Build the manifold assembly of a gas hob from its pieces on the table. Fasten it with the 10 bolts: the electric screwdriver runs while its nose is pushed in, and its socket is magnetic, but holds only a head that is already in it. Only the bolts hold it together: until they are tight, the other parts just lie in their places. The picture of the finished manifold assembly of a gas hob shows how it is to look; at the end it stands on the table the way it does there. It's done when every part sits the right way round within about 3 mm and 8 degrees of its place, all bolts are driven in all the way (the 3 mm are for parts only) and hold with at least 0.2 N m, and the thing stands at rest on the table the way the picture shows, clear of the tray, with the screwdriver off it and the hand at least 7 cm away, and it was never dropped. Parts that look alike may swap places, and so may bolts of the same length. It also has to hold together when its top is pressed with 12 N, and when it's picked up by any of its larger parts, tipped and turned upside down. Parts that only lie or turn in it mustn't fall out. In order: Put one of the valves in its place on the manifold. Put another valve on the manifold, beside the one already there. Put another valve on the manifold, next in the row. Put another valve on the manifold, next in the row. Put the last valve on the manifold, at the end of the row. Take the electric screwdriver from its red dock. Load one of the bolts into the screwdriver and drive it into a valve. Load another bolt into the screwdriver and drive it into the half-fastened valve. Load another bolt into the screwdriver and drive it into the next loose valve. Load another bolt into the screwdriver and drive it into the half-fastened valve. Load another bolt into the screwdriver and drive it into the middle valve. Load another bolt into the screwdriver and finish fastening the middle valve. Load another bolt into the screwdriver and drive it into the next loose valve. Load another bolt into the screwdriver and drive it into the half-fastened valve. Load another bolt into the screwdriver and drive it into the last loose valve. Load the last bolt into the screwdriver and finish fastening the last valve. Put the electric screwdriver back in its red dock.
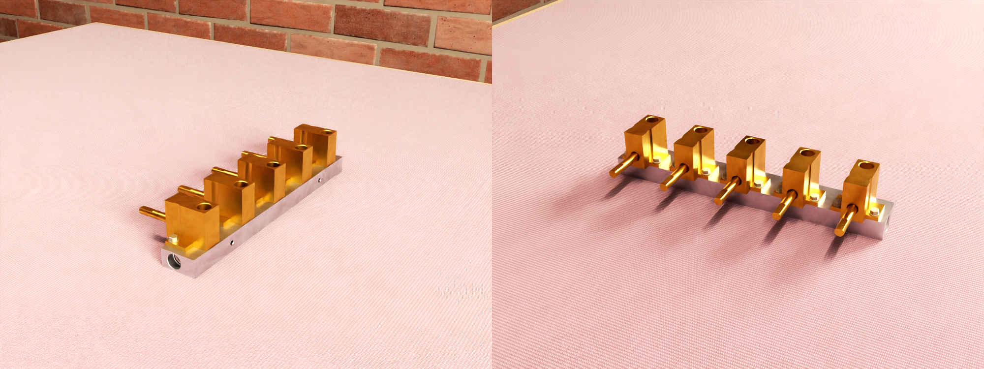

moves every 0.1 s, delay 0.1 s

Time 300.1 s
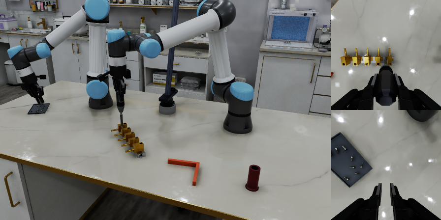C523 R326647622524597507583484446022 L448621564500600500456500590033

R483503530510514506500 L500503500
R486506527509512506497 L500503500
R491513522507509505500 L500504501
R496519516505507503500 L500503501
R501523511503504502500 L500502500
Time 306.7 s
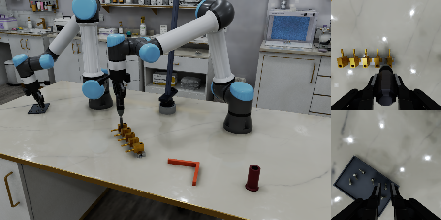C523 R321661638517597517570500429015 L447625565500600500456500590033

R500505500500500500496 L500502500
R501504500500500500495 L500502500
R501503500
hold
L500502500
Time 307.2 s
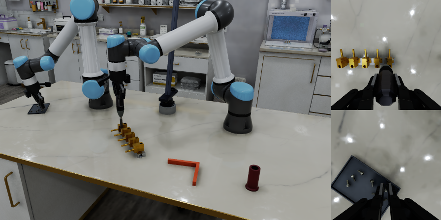C523 R321663638517597517570500429009 L447626565500600500456500590033

hold
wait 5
L501501501
L501501502
hold
L500501500
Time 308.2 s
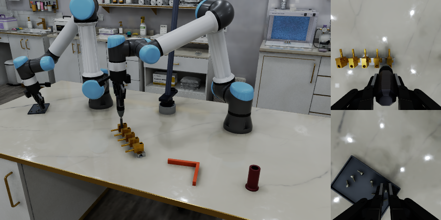C523 R321663638517597517570500429009 L447627565500600500456500590033

hold
hold
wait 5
R500501501 L500500500
R500503501 L500502500
R501504501 L500503500
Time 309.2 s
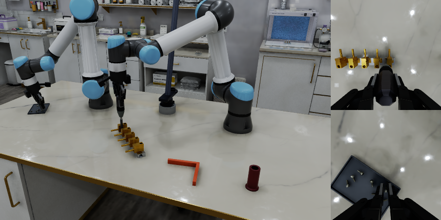C523 R321664638517597517570500429009 L447627565500600500456500590033

R501504501 L500503500
R501504500 L500503500
R500504500 L500504500
R500503501
R500502501
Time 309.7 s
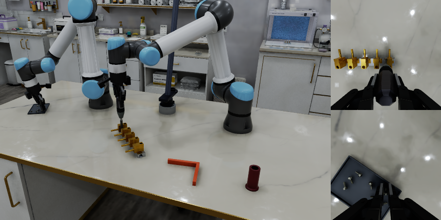C523 R321666638517597517570500429009 L447629565500600500456500590033

L501503500
R500502500 L501504500
hold
hold
R501502500500500501495
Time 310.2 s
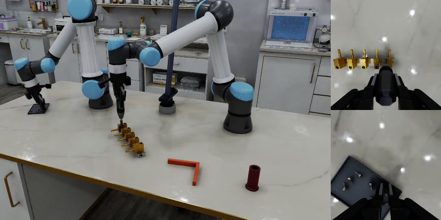C523 R321666638517597517570500429009 L447629565500600500456500590033

R501502500500500501495
L501504501
hold
L500503501
hold
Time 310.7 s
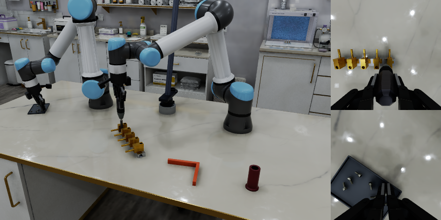C523 R322666638517597517570500429003 L447629565500600500456500590033

hold
hold
L500504500
hold
hold
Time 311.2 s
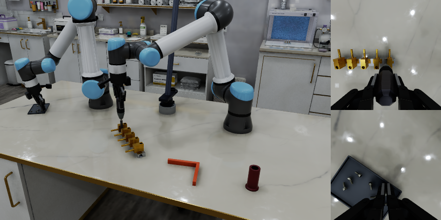C523 R322666638516597517570500429003 L447630565500600500456500590033

hold
hold
L501504501
hold
L501503500
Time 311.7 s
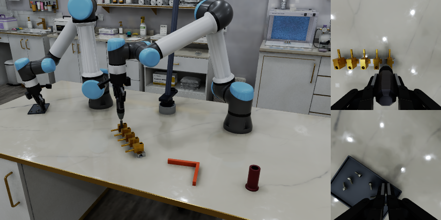C523 R322666638516597517570500429003 L447630565500600500456500590033

hold
hold
hold
hold
hold
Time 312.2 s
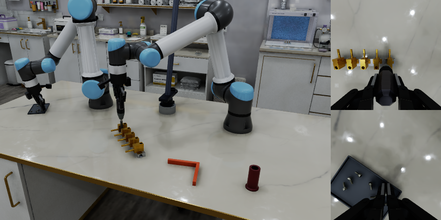C523 R322666638516597517570500429003 L447630565500600500455500589033

hold
hold
hold
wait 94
R500501500
R500498499
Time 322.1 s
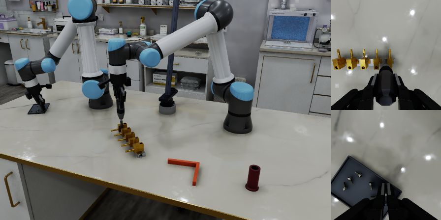C523 R322666638517597517570500429003 L447630565500600500456500590033

R499491499 L501502501
R498481499 L501501501
R499472499500499499500 L501500500
R499466497499498499500 L501500500
R501466493498497499500 L501499500
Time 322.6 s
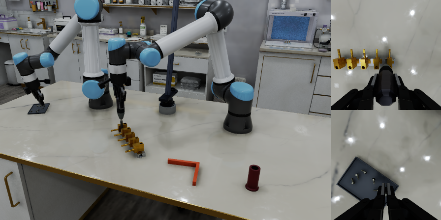C523 R321654637516597517571500430003 L448629565500600500456500590033

R506472487497495497500 L500498500
R510482480495492496500 L500496500
R513493475492488495500 L501494500
R516500472491487494500 L501493500
R518502470490486494500 L500494500
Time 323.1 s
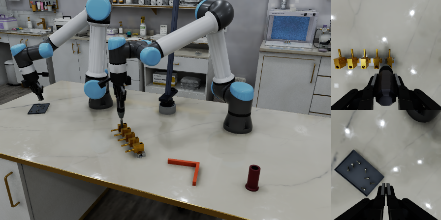C523 R327646626521597509582488444003 L448628565500600500456500590033

R519502469489486495500 L500493499
R520501469489486495500 L500492499
R521500470489485495500 L500490498
R522500472489485495500 L500488499
R522500473489486494500 L500485499
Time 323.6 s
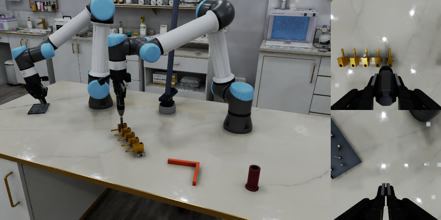C523 R338647610528596498592472472003 L448624564500600500456500590033

R522500472489486494500 L500482500
R523499473489487495500 L499480500
R526498473488487495500 L497480499500499500500
R527496474488486495500 L494482498500497500500
R528495474488486495500 L491483498500496500500
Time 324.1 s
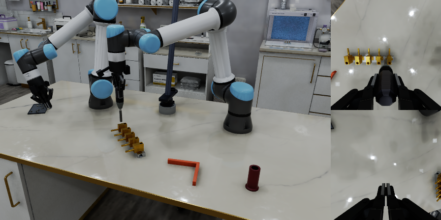C523 R351646595539591488592461503003 L447614564500600500454500589033

R528495475488487495500 L488484497500495500500
R528497477487487495500 L485486495500493500500
R529499478487487495500 L484487495500492500500
R529500477487487495500 L484489496500492500500
R528501477487488495500 L485490497500492500500
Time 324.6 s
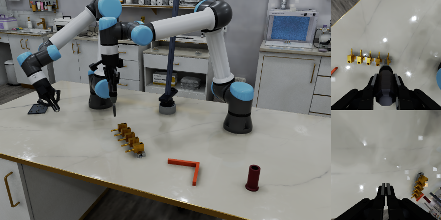C523 R367644583550584480584458535003 L439606562500600500443500582033

R529503479487488495500 L483489497500492500500
R531504481487488495500 L482489497500493500500
R532504482486488495500 L484489497500493500500
R532504483486488495500 L486489496500492500500
R533503484486489495500 L486490496500492501500
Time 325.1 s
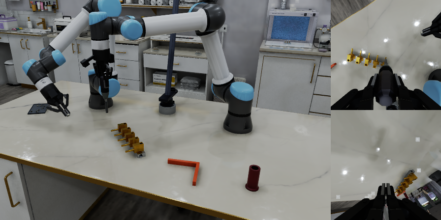C523 R383646572563574474569463562003 L430601560501600500431501573033

R534503485485489495500 L486491496501492500500
R533503486485490495500 L487493496500493500500
R532503487485490495500 L490495496500494500500
R534502488485490495500 L492498498500496501500
R535501490485491495500 L495501499500497500500
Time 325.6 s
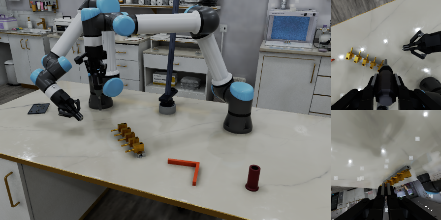C523 R402647564574560470551478583003 L424598558500600500423500564033

R535500491484491495500 L498503499
R534499492485492495500 L500505499
R531499495487493496500 L501504500
R525499498489495497500 L501503501500500501500
R517501498492497497500 L500501501
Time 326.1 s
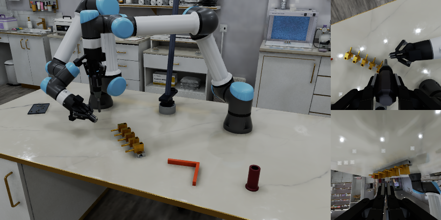C523 R419647561582547468538497593003 L423601558500600500422500563033

R509501498495498498500
hold
hold
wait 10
L500500500
L500502500
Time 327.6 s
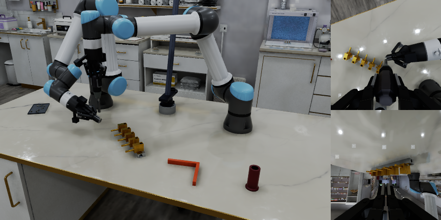C523 R421647560584544467536500593003 L423601558500600500422500563033

L500504500
L501507500
L502510500
L501511501
L500510501
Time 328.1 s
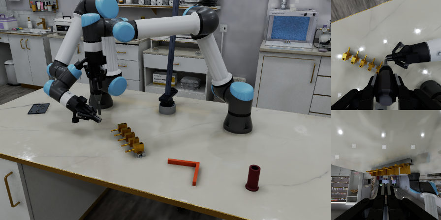C523 R421647560584544467536500593003 L424605558500600500422500563033

L500506501
L500504501
L500502500
hold
L500500499
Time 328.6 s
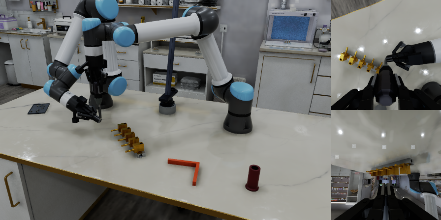C523 R421647560584544467536500593003 L424608559500600500422500563033

hold
L501500500
L502500501
L502499502
L501499502
L499499502
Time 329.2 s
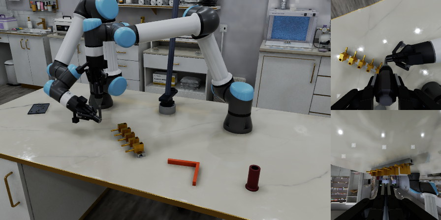C523 R421647560584544468536500593003 L424609559499600500422499563033

L498500501
L498500500
L498500499501501500500
L499500499501507500500
L500500500500513500500
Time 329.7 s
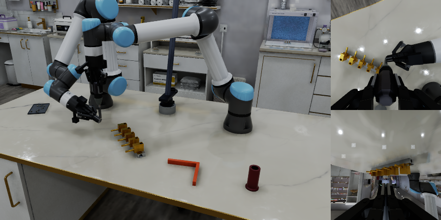C523 R421647560584544468536500593003 L424609559501600500423500564033

L501500500500515500500
L501500500500514500500
L501499500500505500500
L500499500500495500500
L500499500500490500500
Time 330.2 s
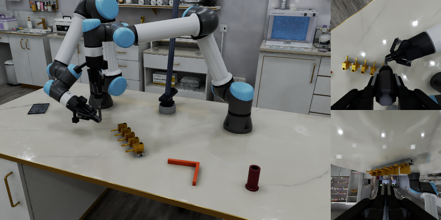C523 R421647560584544467536500593003 L424609559500600500436500577033

L499499500500489500500
L500499500500489500500
L500499500500491500500
L500499500500496500500
L500500500500502500500
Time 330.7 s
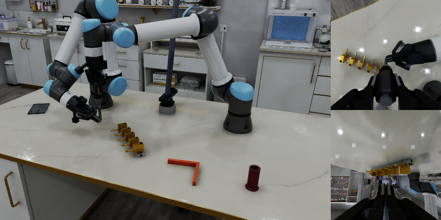C523 R421647560584544468536500593003 L424609559500600500423500564033

hold
hold
hold
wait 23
R500500500500500500511
hold
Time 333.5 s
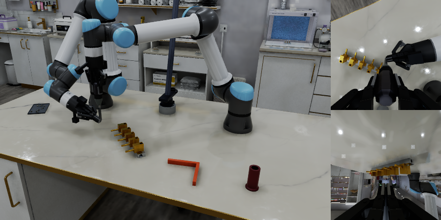C523 R421647560584544468536500593003 L424609559500600500425500566033

hold
hold
R499499501
R496498502
R490496503
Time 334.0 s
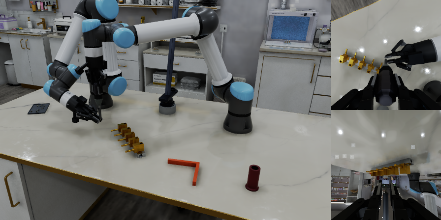C523 R421647561584544467536500593017 L424609559500600500425500566033

R483494505500500502500 L500498500
R476494506499500505500 L500496500
R468495508499499508500 L500494500
R461497511499500511500 L500493500
R456500513500500514500 L502493500500501500500
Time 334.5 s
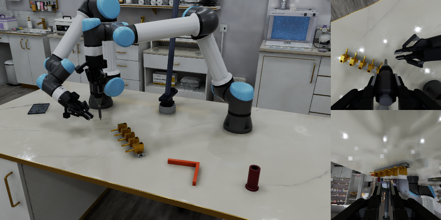C523 R406644565578553466536506593017 L424608559500600500425500566033

R453502515500500516500 L505494500500503500500
R452501516501500517500 L509497500500505500500
R453501518502501516500 L513500500500506500500
R454501519503502516500 L516502499500507500500
R455500521504502516500 L518504499500508499500
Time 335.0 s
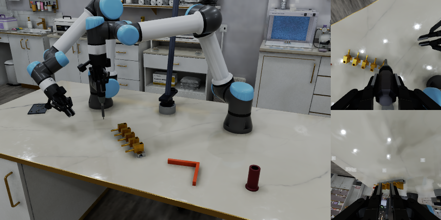C523 R380645574559573466535515592017 L429607559500600500431500573033

R457498523504502515500 L520505500500508499500
R458498524505502515500 L520505501500508500500
R458500526506502515500 L519504502500509500500
R457503528506502514500 L519505503500509500500
R458504528507503514500 L520506502500508500500
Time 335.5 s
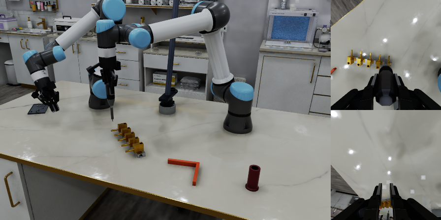C523 R357644588537588470535517592017 L440611560500600500444500583033

R459505529508504514504 L519506502500508500500
R461506531508504513500 L517506502500507499500
R464507533508504512497 L514507502500506499500
R466505536508504512500 L510508501500504500500
R467502537509504512500 L507509501500502500500
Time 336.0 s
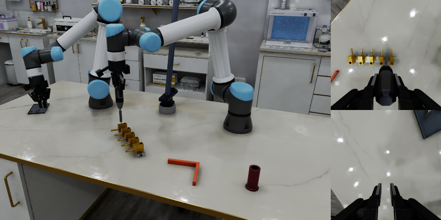C523 R336647606514597481539513591018 L449615561500600500455500589033

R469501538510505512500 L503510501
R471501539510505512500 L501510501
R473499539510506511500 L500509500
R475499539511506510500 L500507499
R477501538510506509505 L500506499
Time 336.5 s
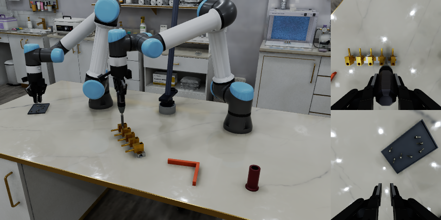C523 R321647627494600497546505589018 L449621561500600500455500589033

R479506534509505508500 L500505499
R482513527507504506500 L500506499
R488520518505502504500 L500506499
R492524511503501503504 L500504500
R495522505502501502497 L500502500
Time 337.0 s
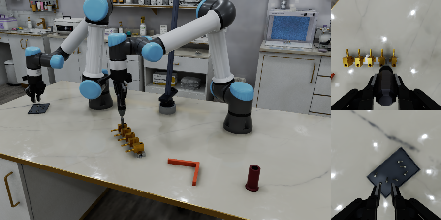C523 R312655640485599508551501586023 L449624560500600500455500589033

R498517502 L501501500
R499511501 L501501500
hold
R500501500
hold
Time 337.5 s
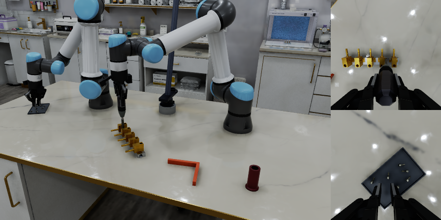C523 R312660640484598509551500586020 L450625560500600500455500589033

hold
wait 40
R500498500
R499495501499501499500
R497494503499502498500
R495495506499504498500
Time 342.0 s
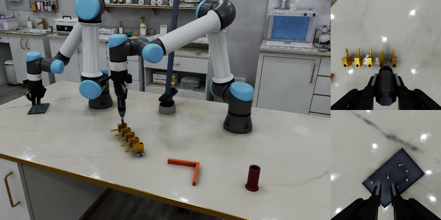C523 R311658641486599508552500585020 L450625560500600500455500589033

R492497508498507497500
R490500509498507497500
R490505509498506497500
R493507507499505498500
R497506504
